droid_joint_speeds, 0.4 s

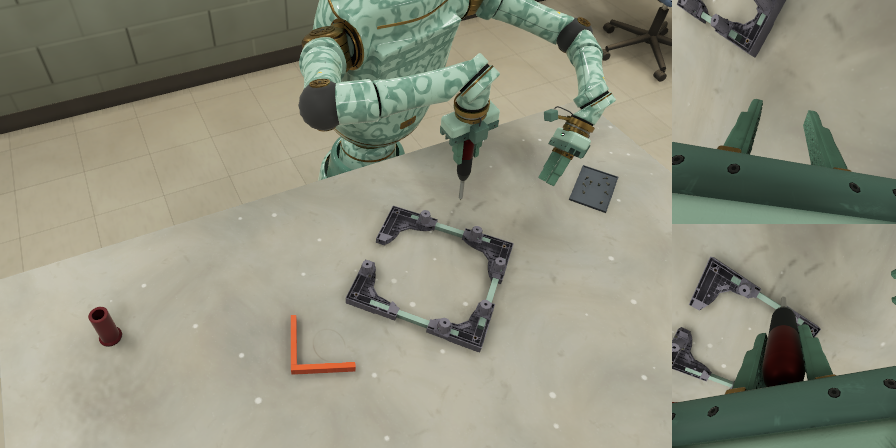R joints 122 43 -94 109 143 -105 114, 478 -157 253, 0 14 -99, 26 96 14, 32. L joints 81 39 -74 93 114 -68 107, 567 79 104, 10 -64 -76, -65 54 -53, 46. Torso joints 233. Base. Camera 1024 -966 1086, -51 42 -75, 63 78 0

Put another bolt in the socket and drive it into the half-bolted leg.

[0.13, 0.08, -0.20, 0.46, -0.11, -0.04, 0.43, 1.00, -0.03, 0.04, 0.12, -0.17, 0.02, -0.52, -1.66, 0.59, 0.000, 0.000, 0.000, 0.000]
